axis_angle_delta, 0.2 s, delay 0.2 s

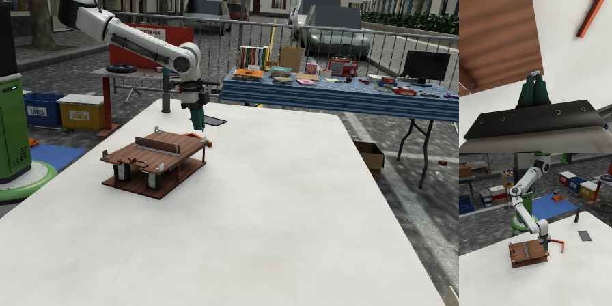R 826 -233 895, 18 10 -98, 25 96 15, 6. Base. Camera 1058 -1394 1266, -10 93 -36, 99 13 7

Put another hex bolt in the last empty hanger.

position: 0.0 0.0 -1.0; gripper: 0.0
base: 0.0 0.0 0.0
